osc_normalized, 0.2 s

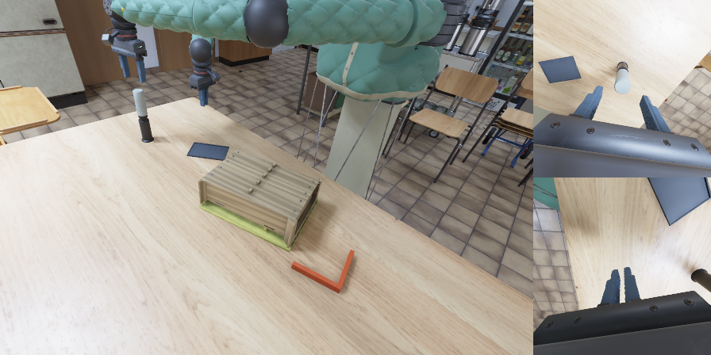R 606 -313 122, 0 0 -100, 88 47 0, 9. L 858 -315 261, 0 0 -100, 48 -88 0, 66. Base. Camera 1028 725 621, -48 -61 -63, -83 55 9

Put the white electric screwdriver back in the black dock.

done
